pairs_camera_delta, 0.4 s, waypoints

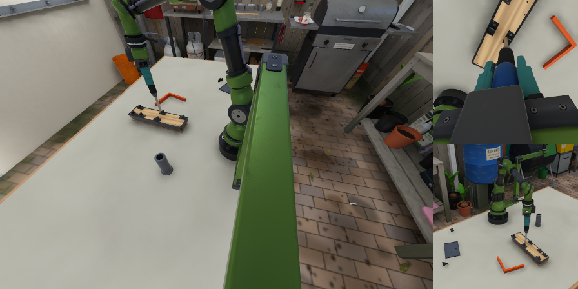R -287 -274 608, -5 63 77, -39 -73 57, 35. Camera 540, 0 -62 -78

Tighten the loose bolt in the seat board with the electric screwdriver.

position x=-2 y=-2 z=+2 rotation rx=+0.0 ry=-0.2 rz=+0.1 grip=-35
